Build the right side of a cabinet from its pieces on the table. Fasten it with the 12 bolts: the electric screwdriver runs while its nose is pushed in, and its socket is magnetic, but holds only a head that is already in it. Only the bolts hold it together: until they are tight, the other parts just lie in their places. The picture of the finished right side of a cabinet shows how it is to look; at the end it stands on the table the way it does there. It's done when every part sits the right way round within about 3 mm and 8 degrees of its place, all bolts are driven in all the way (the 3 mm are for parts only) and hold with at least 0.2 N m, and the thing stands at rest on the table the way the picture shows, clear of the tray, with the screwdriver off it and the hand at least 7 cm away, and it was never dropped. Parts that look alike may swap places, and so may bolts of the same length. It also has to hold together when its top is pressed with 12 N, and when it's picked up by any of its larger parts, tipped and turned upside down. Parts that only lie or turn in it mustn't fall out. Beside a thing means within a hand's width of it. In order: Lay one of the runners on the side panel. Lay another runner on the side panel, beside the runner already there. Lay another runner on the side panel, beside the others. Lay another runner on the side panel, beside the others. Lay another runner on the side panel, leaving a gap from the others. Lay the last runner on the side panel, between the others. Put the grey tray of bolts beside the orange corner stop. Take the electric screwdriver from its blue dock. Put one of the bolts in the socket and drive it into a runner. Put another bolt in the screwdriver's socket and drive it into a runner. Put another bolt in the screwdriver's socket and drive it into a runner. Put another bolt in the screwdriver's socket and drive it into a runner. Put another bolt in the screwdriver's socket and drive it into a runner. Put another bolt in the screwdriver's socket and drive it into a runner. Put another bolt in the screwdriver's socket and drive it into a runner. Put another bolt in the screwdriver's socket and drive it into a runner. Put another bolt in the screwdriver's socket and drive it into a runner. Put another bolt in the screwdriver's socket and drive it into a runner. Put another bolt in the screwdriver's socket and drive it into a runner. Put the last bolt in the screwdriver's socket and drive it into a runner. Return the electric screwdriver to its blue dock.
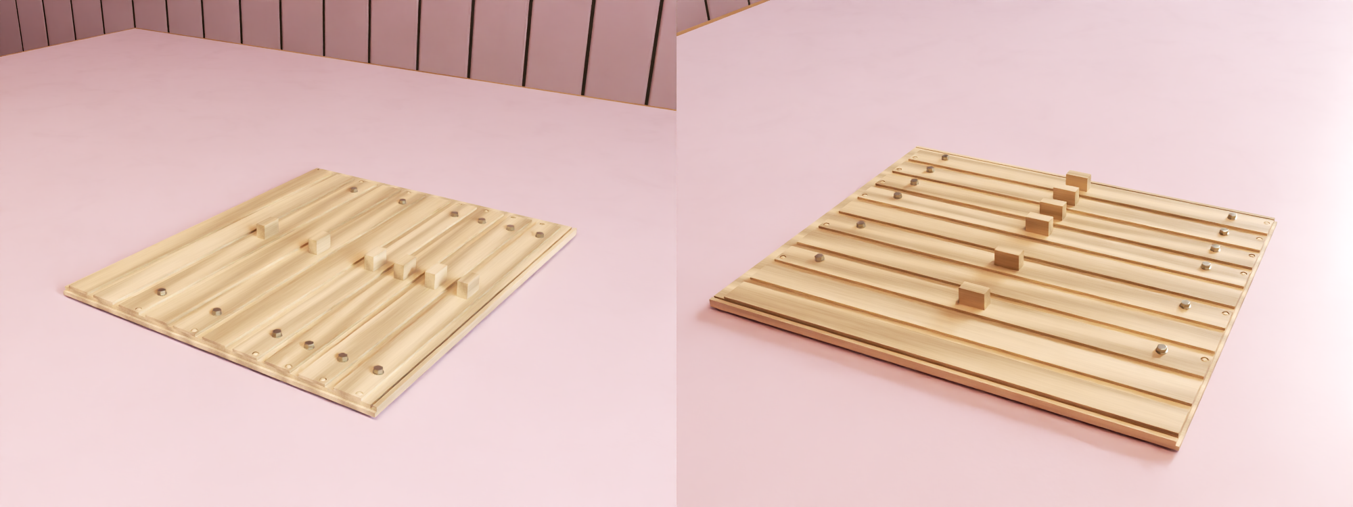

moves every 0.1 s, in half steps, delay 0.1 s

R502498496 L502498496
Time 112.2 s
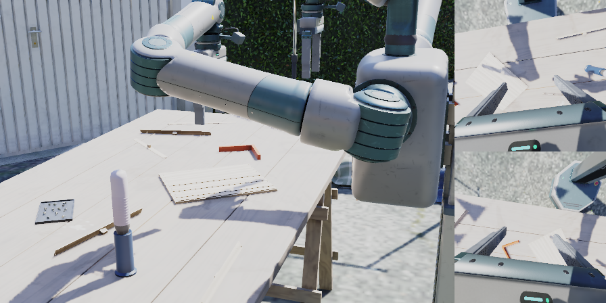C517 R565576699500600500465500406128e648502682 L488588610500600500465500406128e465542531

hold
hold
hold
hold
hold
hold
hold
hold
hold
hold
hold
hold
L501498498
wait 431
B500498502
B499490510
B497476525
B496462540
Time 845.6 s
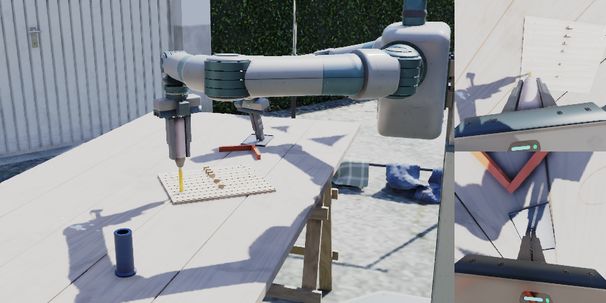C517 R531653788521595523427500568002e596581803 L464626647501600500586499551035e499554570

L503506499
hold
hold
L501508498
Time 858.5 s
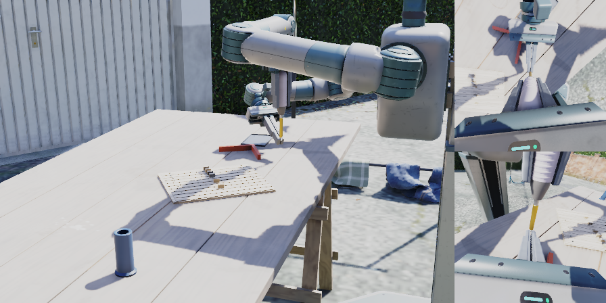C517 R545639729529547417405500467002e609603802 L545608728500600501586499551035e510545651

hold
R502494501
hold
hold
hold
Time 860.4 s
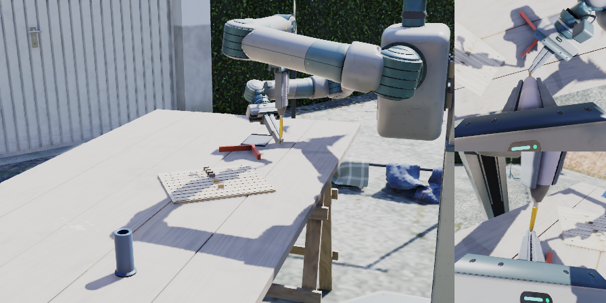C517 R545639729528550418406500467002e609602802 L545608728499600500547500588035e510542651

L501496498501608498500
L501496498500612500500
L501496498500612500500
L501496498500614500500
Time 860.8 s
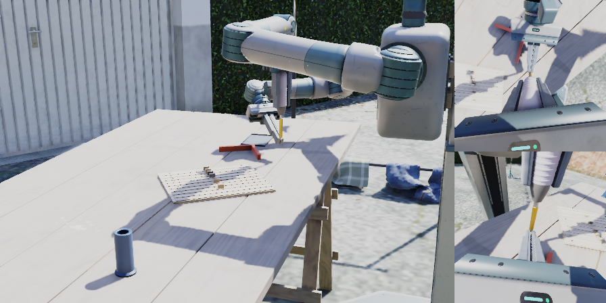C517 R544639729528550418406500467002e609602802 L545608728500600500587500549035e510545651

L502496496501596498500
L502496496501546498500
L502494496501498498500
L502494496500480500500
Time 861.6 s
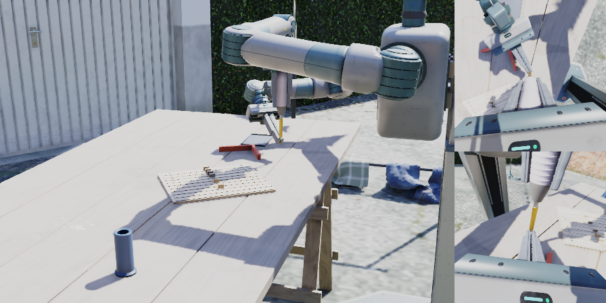C517 R544639729528550418406500467002e609602802 L545607728500600500600500504035e510546651

hold
hold
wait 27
L502496496
R501500498502500501514 L502498496
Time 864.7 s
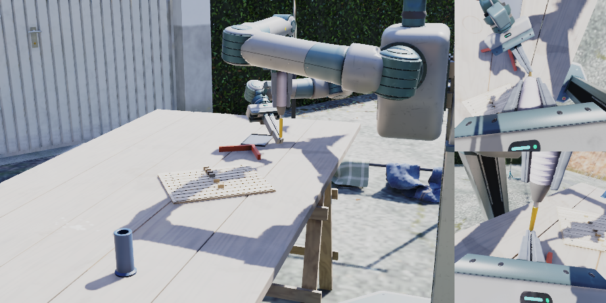C517 R544639729528550418406500467002e609602802 L545607728500600501600500504035e510546651

R501500498502500501508
hold
hold
L502494496
R500498500 L502490496
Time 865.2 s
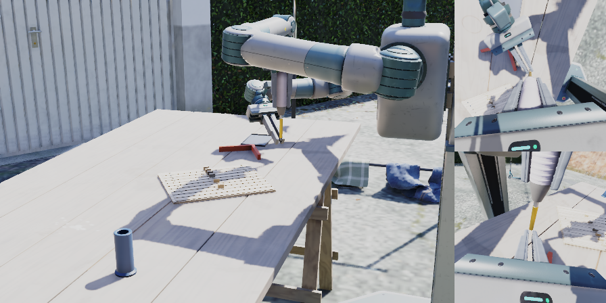C517 R544639730528550418406500467010e609602802 L545608728500600500600500504035e510546651

R498498508 L501486494500498500500
R493498523 L498482486500496500500
R490494538504500502500 L490484466500492500500
R490482551510500503500 L481488439500488500500
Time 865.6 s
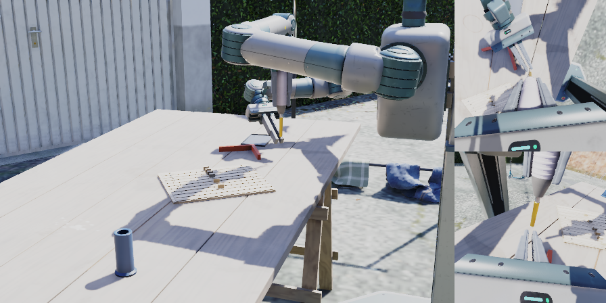C517 R544639732528550418405500467010e609602802 L545606727500600500600500505035e510545651

R495464555521500506500 L470498412501482498500
R501442556535500511500 L466508389501478498500
R509422554547500517500 L463516377498474499500
R514408554556500519500e514402534 L462520370498474499500
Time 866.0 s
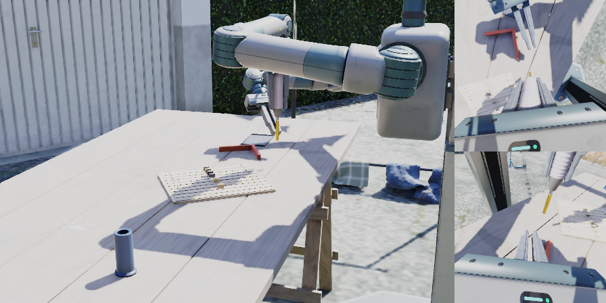C517 R543633742526562426405500467010e609596805 L540607713500600501599500516035e504545638

R516400553559500520500 L460520369498472499500
R514396554562500520500 L460522369498472499500
R514396552562500520500 L459522370498472499500
R514392554562500520500 L459520370498474499500
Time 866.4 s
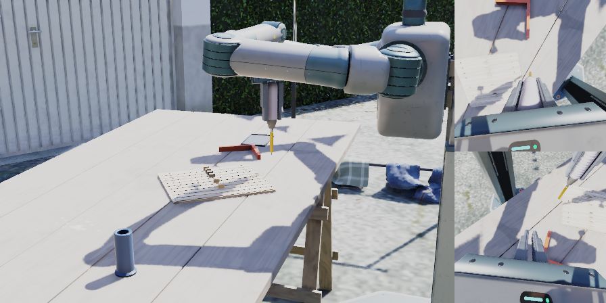C517 R545617751516586452405500468010e612579810 L533611691500600501595499532035e497548617

R517392555561500521500e497394510 L459518375499474502500e493512365
R516394553559498520500e501380507 L462520383499476502500
R515406546552500517500e505382503 L468522399499478502500
R512424535540500513500e505400498 L476520423498484499500
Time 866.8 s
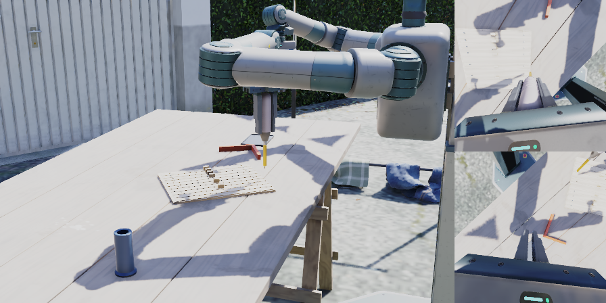C517 R547599760504599485406499467010e612562813 L527615671500600501589500545035e496551594

R508452524528500507500 L484522447498490499500
R505474513e502464496 L490516475
L496510489
L501506498
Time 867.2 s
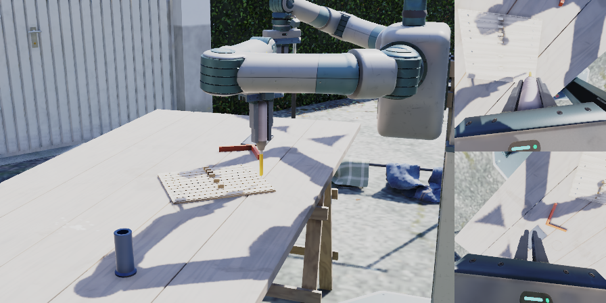C517 R548591764500600500406500467010e613548812 L524619662500600500586500551035e497553582

hold
hold
hold
hold
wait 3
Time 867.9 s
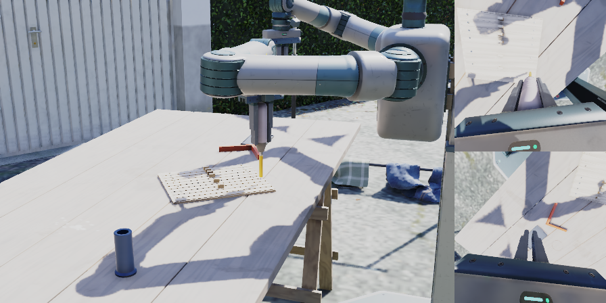C517 R548591765500600500406500467010e614548812 L524620662500600500586500550035e497554582

hold
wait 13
L500498500
L499500502
L497504505
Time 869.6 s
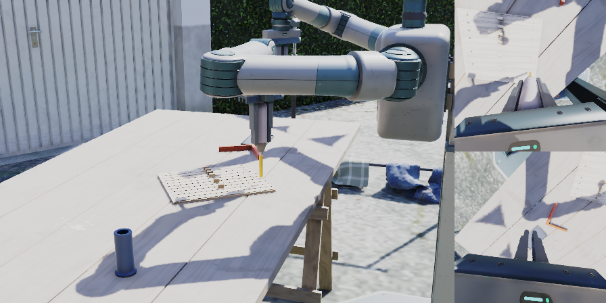C517 R548591765500600500406500467010e614548812 L524620662500600500586500550035e497554582

L494508508
L494510508
L495510506
L499508502
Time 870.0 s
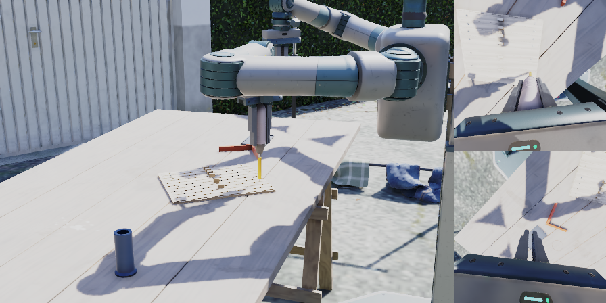C517 R548591765500600500406500467010e614548812 L523622664500600500586500550035e497556583

L500506500
hold
hold
hold
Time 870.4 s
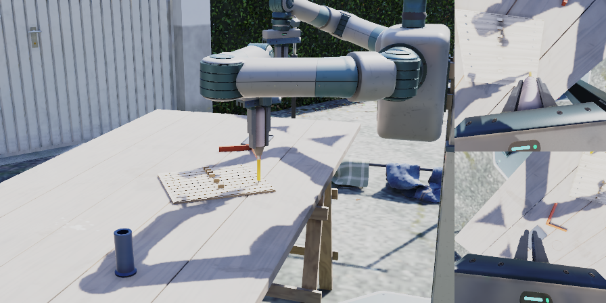C517 R548591765500600500406500467010e614548812 L522623664500600500586500550035e497557583

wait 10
L501500498
L500504500
L500508500
L499508497
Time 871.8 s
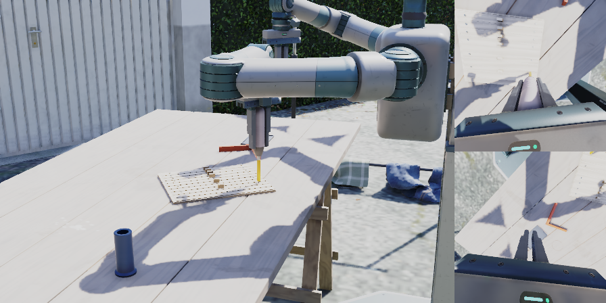C517 R548591765500600500406500467010e614548812 L522624664500600500586500550035e496557583

L502508496
L504508496
L505506498
L504506500
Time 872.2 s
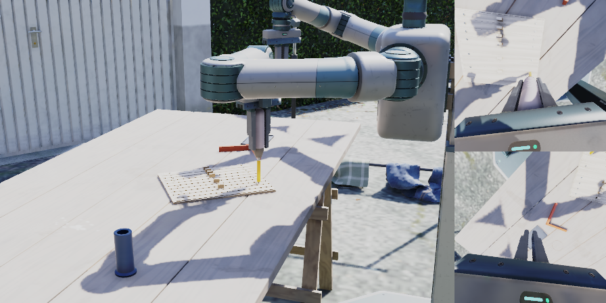C517 R548591765500600500406500467010e614548812 L522625664500600500586500551035e496558583

L502506501
hold
L501506498503500499500
hold
